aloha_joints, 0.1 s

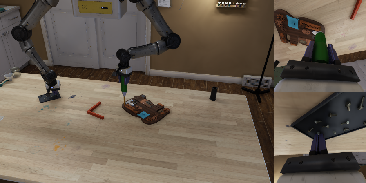R joints 24 47 -110 80 48 -41 -133, 103 -366 781, -33 -10 -94, 29 -96 0, 2. L joints -15 38 -47 126 12 -87 28, 170 181 974, 1 -1 -100, -47 -88 0, 37. Torso joints 718. Base. Camera 1524 551 1780, -83 -17 -53, -20 98 0
[-0.262, 0.663, -0.818, 2.204, 0.214, -1.517, 0.491, 0.39, 0.422, 0.821, -1.915, 1.403, 0.830, -0.718, -2.322, 0.02, 0.718, 0.000, 0.000, 0.000]

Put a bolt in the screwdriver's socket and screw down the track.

[-0.269, 0.667, -0.819, 2.208, 0.206, -1.512, 0.494, 0.00, 0.422, 0.820, -1.915, 1.400, 0.831, -0.717, -2.323, 0.00, 0.718, 0.000, 0.000, 0.000]
